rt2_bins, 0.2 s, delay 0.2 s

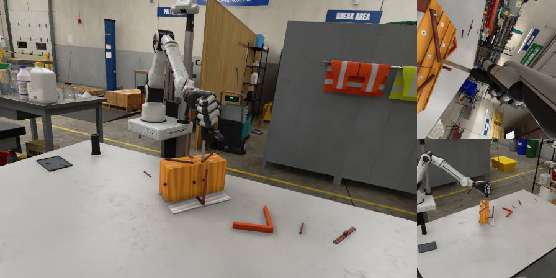R 498 682 296, 88 35 -34, -36 93 4, 0, tips 91 136 113, 31 50 89, 7 51 78, -17 53 68, -42 61 68. Base. Camera 1132 1136 503, -80 -52 -30, -56 82 10

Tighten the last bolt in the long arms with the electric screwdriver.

0 126 127 133 128 128 128 255 128 128 128 128 128 128 128 128 128 128 128 128 128 128 128 128 128 128
